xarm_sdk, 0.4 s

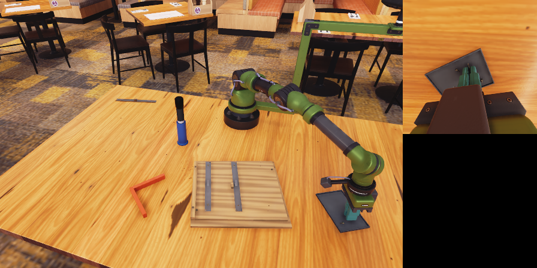R 447 433 19, -3 11 -99, 97 23 0, 6. Camera 1059 164 720, -75 -26 -60, -31 95 -2
arm.set_servo_cartesian([447.0, 432.6, 19.2, -180.0, -6.6, 103.1])
arm.set_gripper_position(54)

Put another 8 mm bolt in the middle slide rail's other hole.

arm.set_servo_cartesian([452.7, 394.9, 47.1, -180.1, 2.2, 103.6])
arm.set_gripper_position(2)
